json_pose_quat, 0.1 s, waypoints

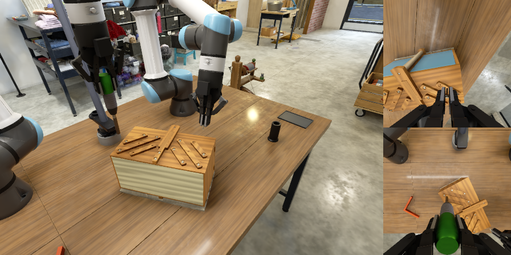R 313 -82 396, 1 0 -100, 0 100 0, 31. L 471 138 249, 10 -29 -95, 96 30 1, 6. Camera 854 -306 619, -58 58 -57, 72 70 -3
{"right": {"position": [0.313, -0.082, 0.396], "rotation": [0.003, 0.001, 1.000, 0.001], "gripper": 0.031}, "left": {"position": [0.471, 0.138, 0.249], "rotation": [0.130, 0.587, 0.794, -0.089], "gripper": 0.006}}

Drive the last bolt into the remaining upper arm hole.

{"right": {"position": [0.313, -0.082, 0.397], "rotation": [0.000, 0.001, 1.000, 0.002], "gripper": 0.021}, "left": {"position": [0.463, 0.106, 0.223], "rotation": [0.151, 0.595, 0.781, -0.117], "gripper": 0.000}}
